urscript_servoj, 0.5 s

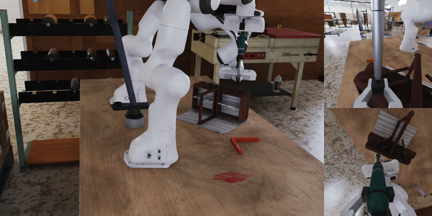R joints 20 11 19 90 -4 80 -20, 551 16 429, -1 -1 -100, -86 50 0, 30. L joints -22 38 42 114 64 69 42, 554 25 212, -34 -93 -13, -94 34 0, 2. Camera -231 -1581 674, 22 91 -34, 98 -22 3
servoj([0.3539, 0.1983, 0.3363, 1.5716, -0.0647, 1.3944, -0.3472]) # right
rq_move(158) # right
servoj([-0.3817, 0.6650, 0.7243, 1.9850, 1.1224, 1.2083, 0.7268]) # left
rq_move(250) # left

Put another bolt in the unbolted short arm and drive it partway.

servoj([0.3205, 0.1940, 0.3754, 1.5859, -0.0756, 1.3832, -0.8562]) # right
rq_move(254) # right
servoj([-0.3825, 0.6639, 0.7251, 1.9851, 1.1234, 1.2101, 0.7274]) # left
rq_move(255) # left
